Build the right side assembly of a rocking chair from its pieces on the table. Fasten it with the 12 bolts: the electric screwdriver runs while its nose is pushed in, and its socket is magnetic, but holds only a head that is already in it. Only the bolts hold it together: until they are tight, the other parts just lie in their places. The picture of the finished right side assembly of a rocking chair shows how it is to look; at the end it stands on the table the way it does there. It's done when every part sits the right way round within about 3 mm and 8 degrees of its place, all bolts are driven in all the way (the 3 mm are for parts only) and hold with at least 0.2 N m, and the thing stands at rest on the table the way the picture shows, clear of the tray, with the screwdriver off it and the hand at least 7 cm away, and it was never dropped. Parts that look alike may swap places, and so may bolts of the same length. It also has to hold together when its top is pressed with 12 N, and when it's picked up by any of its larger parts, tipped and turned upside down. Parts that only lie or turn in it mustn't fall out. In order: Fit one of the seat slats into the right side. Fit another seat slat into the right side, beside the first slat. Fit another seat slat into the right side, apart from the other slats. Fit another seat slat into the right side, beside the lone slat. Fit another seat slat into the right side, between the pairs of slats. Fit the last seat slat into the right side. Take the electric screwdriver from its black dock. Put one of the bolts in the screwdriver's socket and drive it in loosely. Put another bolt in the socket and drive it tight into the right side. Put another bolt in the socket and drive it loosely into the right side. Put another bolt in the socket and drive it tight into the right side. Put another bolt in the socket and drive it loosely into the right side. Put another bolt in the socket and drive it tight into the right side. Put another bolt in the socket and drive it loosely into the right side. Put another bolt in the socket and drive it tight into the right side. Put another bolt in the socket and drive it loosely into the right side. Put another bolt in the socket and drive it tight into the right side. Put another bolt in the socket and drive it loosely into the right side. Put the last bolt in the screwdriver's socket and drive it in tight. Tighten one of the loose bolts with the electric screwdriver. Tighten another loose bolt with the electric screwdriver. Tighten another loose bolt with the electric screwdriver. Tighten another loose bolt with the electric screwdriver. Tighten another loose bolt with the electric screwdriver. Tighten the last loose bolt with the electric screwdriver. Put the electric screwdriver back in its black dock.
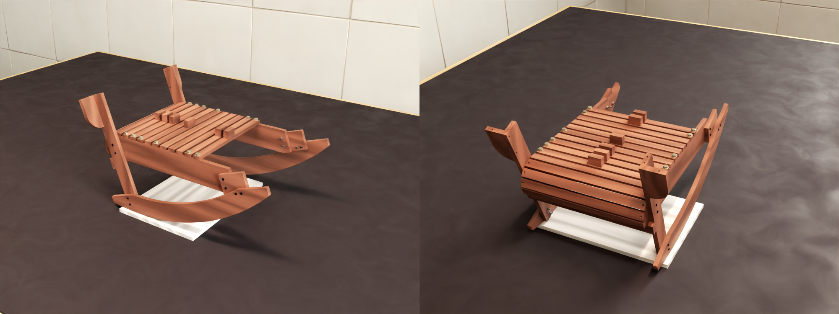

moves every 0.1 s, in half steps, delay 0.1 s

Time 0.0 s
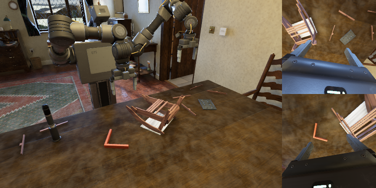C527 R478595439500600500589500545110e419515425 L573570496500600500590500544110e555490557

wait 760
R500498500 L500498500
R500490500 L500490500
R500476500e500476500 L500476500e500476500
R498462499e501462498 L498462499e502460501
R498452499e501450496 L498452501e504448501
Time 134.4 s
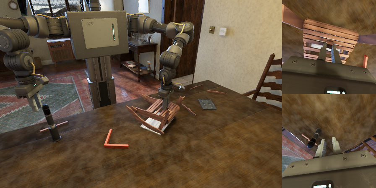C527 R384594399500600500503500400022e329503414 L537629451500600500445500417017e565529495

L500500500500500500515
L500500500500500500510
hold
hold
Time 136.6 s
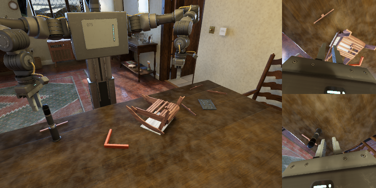C527 R384594399500600500503500400022e329503414 L561594486500600500466500406022e584505537

L506496508
L502500501
hold
hold
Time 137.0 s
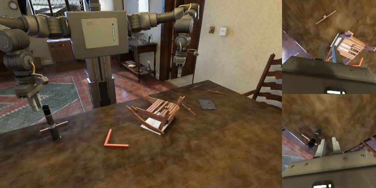C527 R384594399500600500503500400022e330502414 L563593488500600500467500406022e584503541

hold
hold
hold
hold
R498500501 L499500498 B499500496
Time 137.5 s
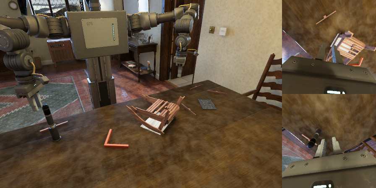C527 R384594399500600500503500400022e330502414 L563593488500600500467500406022e584503541

R491500504500502500500 L496500491500502500500 B498500490
R479500507500504500500 L491500481500504500500 B496500482
R468500510500506500500 L487498473500506500500 B494500475
R464500511500506500500 L482498468500506500500 B491500467
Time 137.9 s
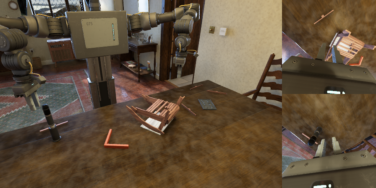C527 R378594401500600500499500400022e324503418 L561593484500600500463500407022e583503535

R463500513500508500500 L481498470500506500500 B490500461
R467500516500508500500 L481498472500506500500 B489500454
R470500517500506500500 L483498472500506500500 B487501448
R473500515500506500500 L483500472500506500500 B485501442
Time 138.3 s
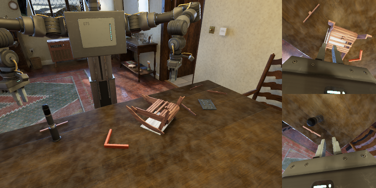C527 R355594414500600500483500401022e304504438 L548593467500600500449500414022e578502515

R472500517500506500500 L482500476500508500500 B484501437
R474500518500506500500 L480498482e484490477 B483501433
R479500517500504500500 L482498483500504500500 B482501428
R481498517500504500500 L483498485500504500500 B481501424
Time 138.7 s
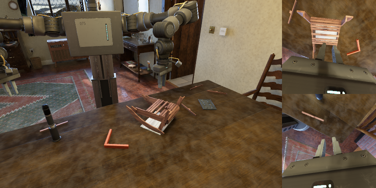C527 R326594439500600500461500408022e281506473 L526593447500600500431500427022e564501488

R485498517500504500500 L483498487498506499500 B480502420
R487498515500504500500 L484500489 B479502417
R489500516500504500500 L485500494500504500500 B479502417
R493500510 L491500495500502500500 B478502416
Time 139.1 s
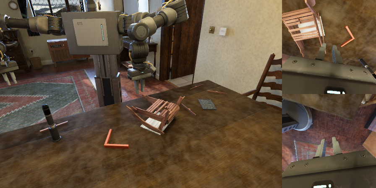C527 R303594471500600500442500419022e265508522 L499593433500600500416500445022e542500463

R498500508 L495500496 B478502414
R498498508 L496500499 B478502413
R500498506500502500500 L498500499500502500500 B479502414
B478502414
